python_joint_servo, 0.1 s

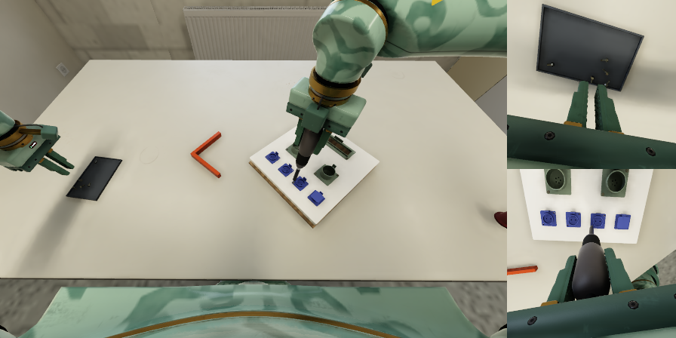R joints 116 35 -97 118 -111 103 -95, 424 -117 211, 0 0 -100, -57 -82 0, 34. L joints 108 80 -115 87 -110 85 -115, 448 535 71, 0 -4 -100, -99 10 0, 11. Torso joints 253. Base. Head 0 58. Camera 172 0 513, 53 0 -85, 0 -100 0
right.servo_j([2.030, 0.614, -1.702, 2.067, -1.931, 1.794, -1.661])
right.gripper.move(0.034)
left.servo_j([1.885, 1.392, -2.004, 1.514, -1.919, 1.488, -2.005])
left.gripper.move(0.011)
torso.move(0.253)
base.move(0.000, 0.000, 0.000)
head.move(0.000, 1.013)

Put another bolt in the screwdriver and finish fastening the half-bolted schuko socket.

right.servo_j([2.025, 0.612, -1.705, 2.062, -1.933, 1.790, -1.662])
right.gripper.move(0.000)
left.servo_j([1.809, 1.361, -2.021, 1.429, -1.886, 1.388, -2.018])
torso.move(0.256)
